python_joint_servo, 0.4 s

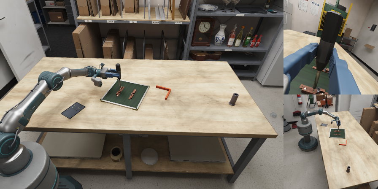R joints 20 67 50 -95 82 -62, 679 -502 169, -20 -98 3, -98 20 0, 33. Torso joints 11. Base. Camera -473 -708 926, 77 2 -63, 3 -100 1
arm.servo_j([0.357, 1.166, 0.878, -1.663, 1.440, -1.084])
arm.gripper.move(0.033)
torso.move(0.011)
base.move(0.000, 0.000, 0.000)

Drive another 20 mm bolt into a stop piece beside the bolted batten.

arm.servo_j([0.358, 1.154, 0.881, -1.659, 1.437, -1.094])
arm.gripper.move(0.001)
